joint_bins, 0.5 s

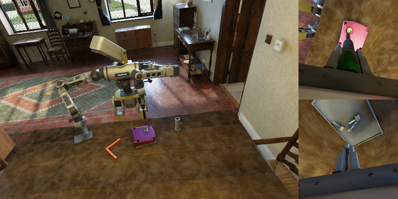R joints 16 83 -41 115 -101 56 125, 361 -350 64, 19 21 -96, -98 13 -16, 5. L joints 102 37 -82 105 -76 103 -8, 407 135 319, -1 2 -100, 98 22 -1, 35. Torso joints 412. Base. Camera 1372 162 987, -82 2 -57, 10 99 -11

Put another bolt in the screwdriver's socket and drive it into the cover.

126 122 128 134 141 111 58 0 134 59 123 89 130 119 175 0 130 128 128 128
